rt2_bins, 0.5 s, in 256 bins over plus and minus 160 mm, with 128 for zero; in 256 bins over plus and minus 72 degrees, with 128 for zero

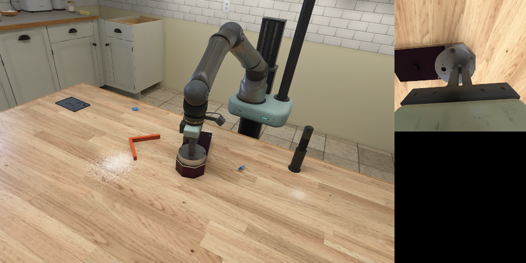R 695 -20 89, -1 0 -100, 95 31 -1, 7. Base. Camera 1333 289 617, -77 -36 -53, -46 88 8

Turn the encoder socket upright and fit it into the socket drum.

0 129 128 127 129 128 128 203 128 128 128
